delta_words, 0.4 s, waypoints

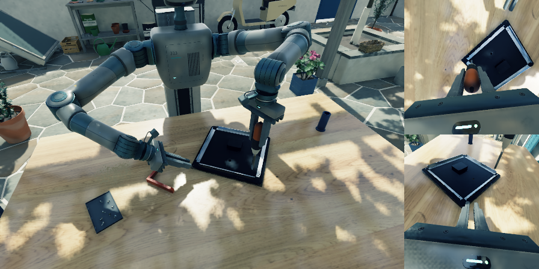R -80 675 613, 75 62 23, 30 0 -95, 13. L 186 526 589, 0 100 1, -60 -1 80, 36. Base. Camera 743, -2 64 76, 100 3 0

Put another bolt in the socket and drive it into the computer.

R left 50 near 40 tipnear 1 cw 18 tipleft 9 L right 6 down 26 near 12 tipaway 0 close 36 B500500500
